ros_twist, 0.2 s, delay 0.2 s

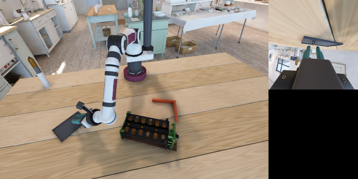R 353 -363 33, -45 -74 -50, 85 -52 0, 21. Camera 762 -117 539, -74 10 -66, 17 98 -4

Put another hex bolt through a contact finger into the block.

twist: {linear: {x: -0.017, y: -0.030, z: -0.021}, angular: {x: 0.00, y: 0.00, z: 0.00}}
gripper: {position: 0.021}
